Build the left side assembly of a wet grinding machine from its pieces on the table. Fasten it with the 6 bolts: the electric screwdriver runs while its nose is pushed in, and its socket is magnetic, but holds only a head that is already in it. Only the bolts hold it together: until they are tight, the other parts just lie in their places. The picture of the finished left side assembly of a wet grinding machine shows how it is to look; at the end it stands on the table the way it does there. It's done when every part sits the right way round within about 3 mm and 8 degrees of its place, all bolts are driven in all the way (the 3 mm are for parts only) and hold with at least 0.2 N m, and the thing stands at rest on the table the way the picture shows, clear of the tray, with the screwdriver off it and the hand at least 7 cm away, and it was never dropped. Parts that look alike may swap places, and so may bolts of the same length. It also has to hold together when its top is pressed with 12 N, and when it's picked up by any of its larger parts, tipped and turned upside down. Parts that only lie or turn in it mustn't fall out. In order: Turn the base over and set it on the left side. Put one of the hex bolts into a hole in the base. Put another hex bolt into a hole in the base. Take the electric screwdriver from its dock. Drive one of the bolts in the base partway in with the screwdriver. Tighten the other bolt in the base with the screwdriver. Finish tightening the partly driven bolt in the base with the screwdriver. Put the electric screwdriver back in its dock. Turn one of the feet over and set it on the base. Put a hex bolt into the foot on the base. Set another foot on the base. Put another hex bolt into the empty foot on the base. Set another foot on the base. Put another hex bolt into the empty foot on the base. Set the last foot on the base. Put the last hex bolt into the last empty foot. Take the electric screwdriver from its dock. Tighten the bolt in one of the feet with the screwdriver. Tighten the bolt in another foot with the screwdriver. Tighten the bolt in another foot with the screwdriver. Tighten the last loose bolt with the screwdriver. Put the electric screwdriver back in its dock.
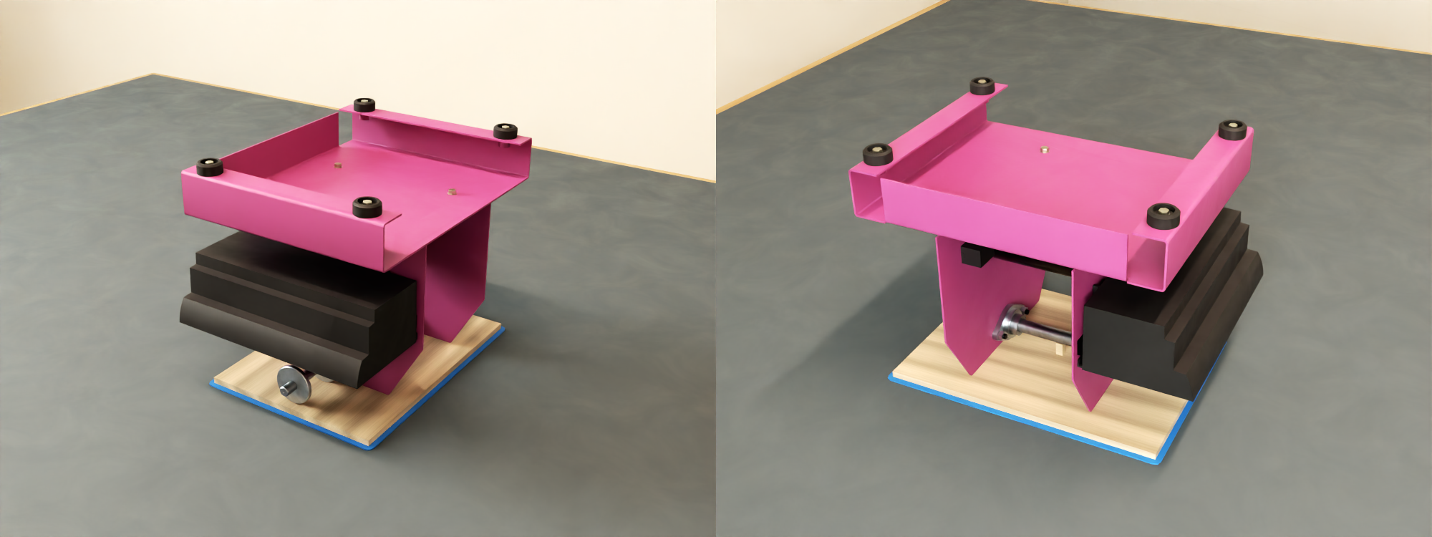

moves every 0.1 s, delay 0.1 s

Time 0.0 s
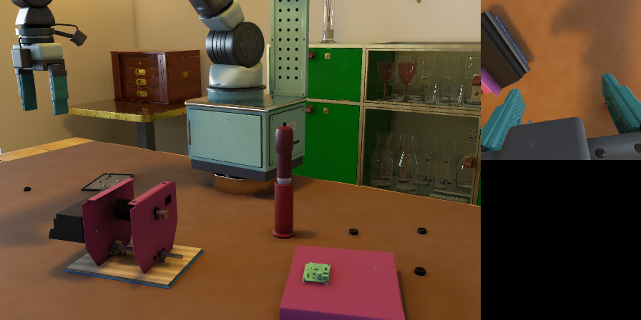C516 R403540493500600500418500558094e457440539

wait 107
R508503496
R519506490500499500500
R530510484500498500500
R538513481500497500500
R542515478500497500500
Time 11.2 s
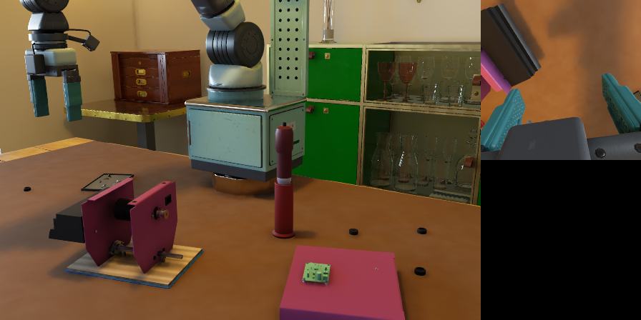C516 R411543489500600500418500557094e460439537

R541515478500497500500
R542515479500496500500
R543514480500496500500
R542513480500496500500
R541513478500496500500
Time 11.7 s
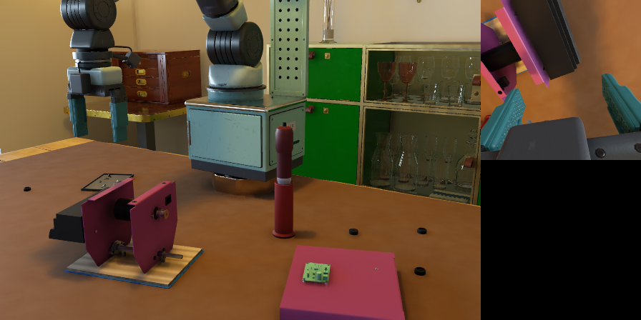C516 R434551478499600500414499551094e468440530

R540513478500496499500
R541514479500496499500
R540513478500496500500
R542513476500496500500
R541511477500496500500
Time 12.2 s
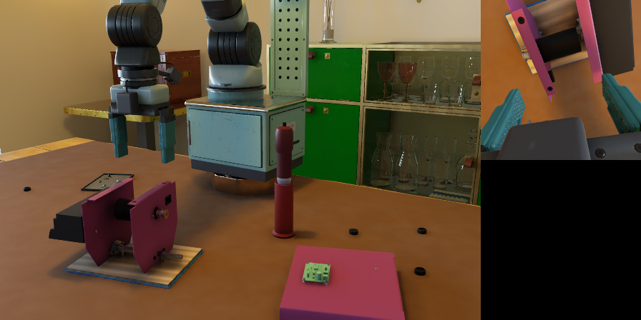C516 R459559465500600500410500543094e477443521

R543511478499496500500
R542512478499496500500
R543514478500496500500
R541514478500496500500
R541515478500495499500
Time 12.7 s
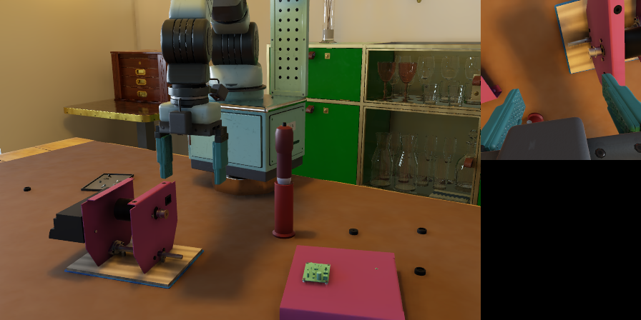C516 R482566453499600500407499537094e488449512

R542515479500495499500
R542513481500496500500
R543513480499496500500
R541514479499497500500
R542514479500497500500
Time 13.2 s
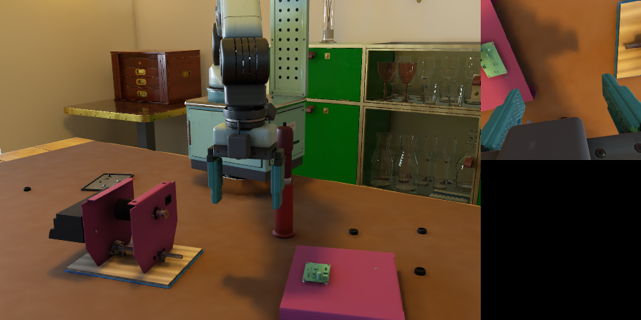C516 R503573443500600500404500529094e499459503

R542513479500497500500
R540512480499497500500
R535511481499497500500
R527509485
R518507491500499499500
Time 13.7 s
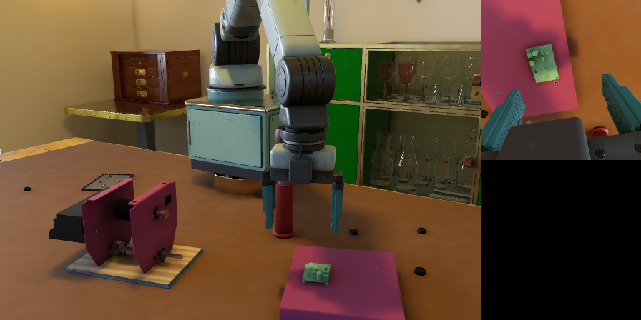C516 R527580431500600500403500524094e512472496

R510504495
R505502498
hold
hold
hold
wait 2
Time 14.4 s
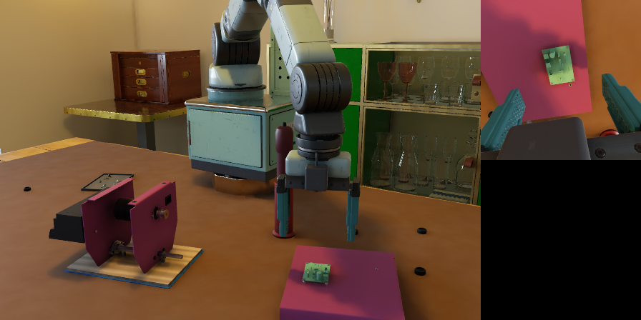C516 R531582429500600500403500523094e515477494

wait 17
R500503499500500500464
R499510497
R499516496
R500519495
R500518496
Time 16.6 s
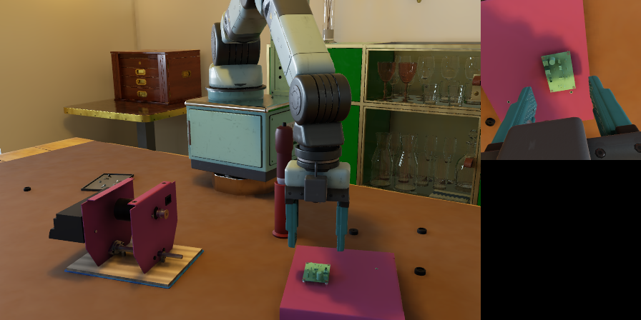C516 R530587428500600500403500523058e515480493

R500516498
R500514498
R500513499
R500510500
R500505500
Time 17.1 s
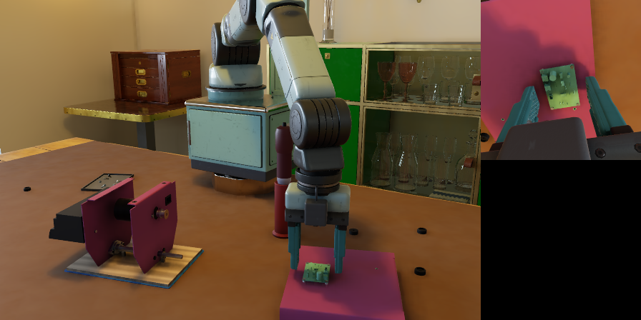C516 R530595427500600500403500523058e515488491

R500503500
hold
hold
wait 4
R500503501
R500505501
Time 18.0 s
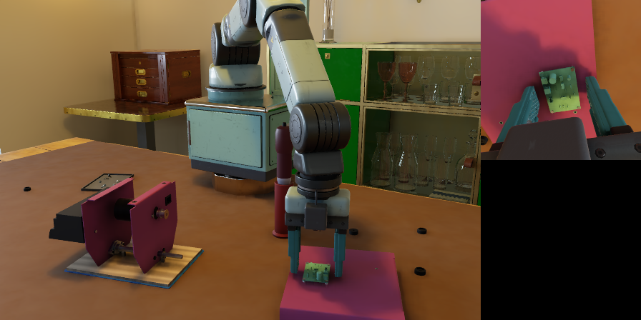C516 R530596427500600500403500523058e515489491

R500505500
R500503500
R500503501
R500503501
R500500500
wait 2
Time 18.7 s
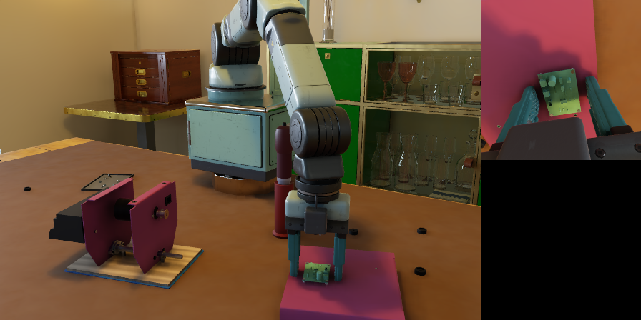C516 R530598427500600500403500523058e515490490

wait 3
R500500501500500500460
R500500501500500500460
R500501501500500500460
R501501500500500500460
R500501501500500501490
R500501501500500501490
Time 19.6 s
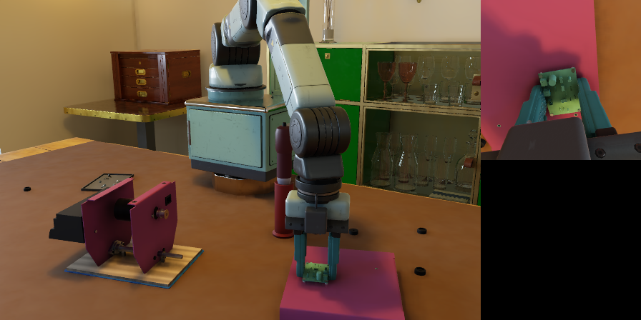C516 R531598427500600500403500523040e515490490

R500501501500500500490
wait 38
R500498500
R500488500
R499476500501500501500
R498466499500501501500
R494462502500503502500
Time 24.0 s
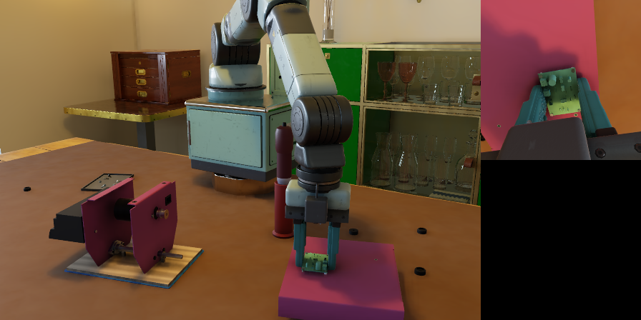C516 R530594428499600500403499523040e516487491

R488460507501505504500
R483461511502505506500
R479462514502506506500
R477462516502506507500
R476463518503507507500
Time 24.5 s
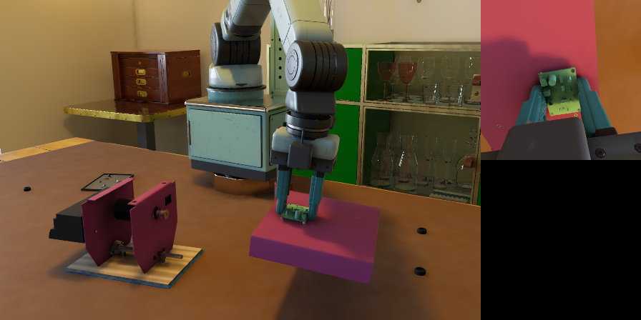C516 R521572433488599504406488532040e516471497

R476463518503507507500
R474463519503507507500
R476465519504507507500
R475464519504508508500
R475464519504507508500
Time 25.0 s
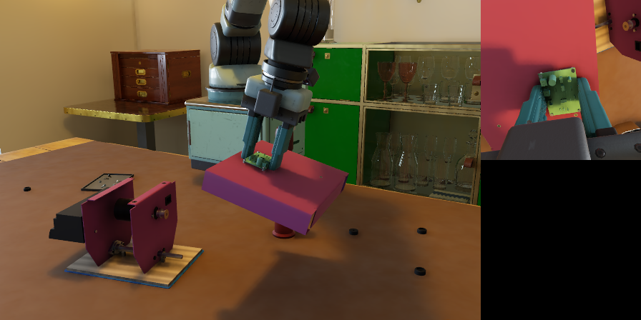C516 R508553444475596513414472543040e516457506

R473467520505508508500
R470472520505509508500
R468476521506508509500
R467478523507509509500
R468482524507509508500
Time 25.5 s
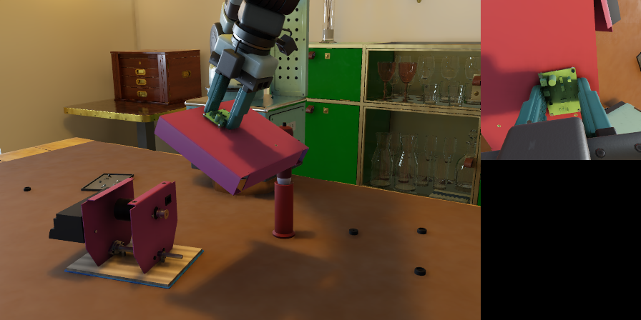C516 R491538455462588527428453552040e514450512

R465485526507509508500
R464488527507508508500
R463490528507509508500
R465494528507509508500
R466496529508509507500
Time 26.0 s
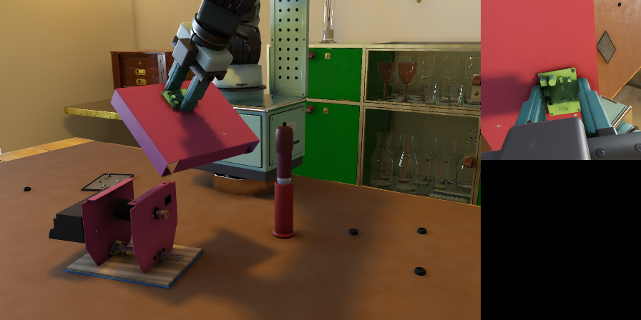C516 R474532468456578543444438555040e511447513

R466497527508508506500
R465498527508508506500
R463498528509509507500
R464498528509509506500
R465497530509508506500
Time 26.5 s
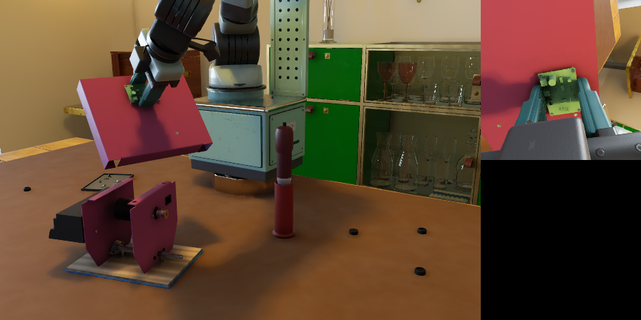C516 R452531485455562564465422551040e505449511

R465498530509508506500
R466499528509508505500
R464501528509509505500
R466504527509508504500
R468507527510508504500
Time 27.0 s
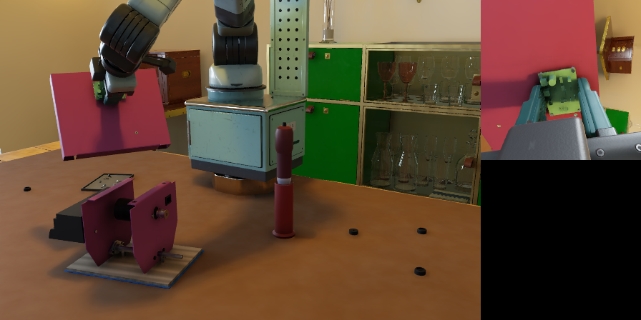C516 R432531501462546580481411542040e497455506

R469511527511508504500
R470516525510508504500
R471519523509508503500
R472522523509508503500
R475523519509507502500
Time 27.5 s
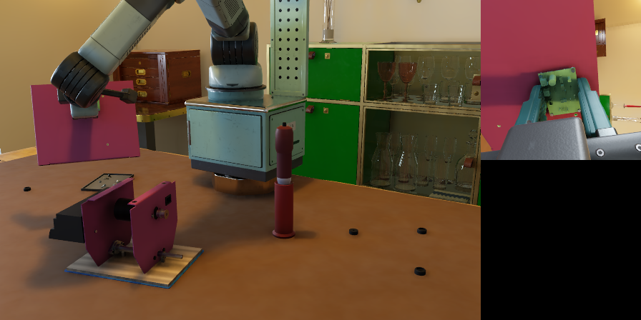C516 R417539514472529591491404528040e483469498

R474524518509507502500
R474524519509506502500
R475525521509506502500
R476526521509506501500
R478524520508506501500
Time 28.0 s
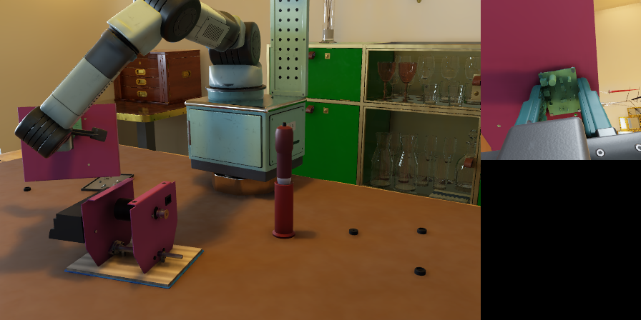C516 R401554526485511598499401511040e467492494

R479524520507505501500
R482522517506504500500
R488519510505503500500
R493514504
R497508501
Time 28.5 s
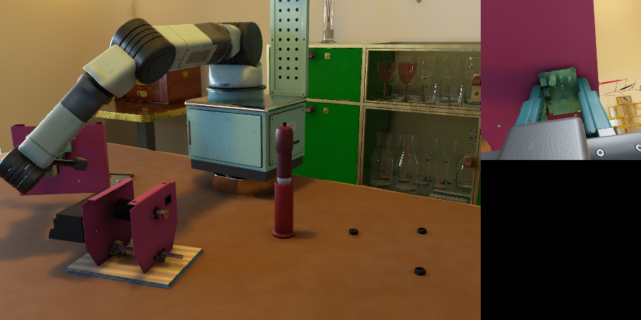C516 R392567534493501600500400501040e454512498

R499503500501500500500
hold
hold
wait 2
R500498500502500500500
hold
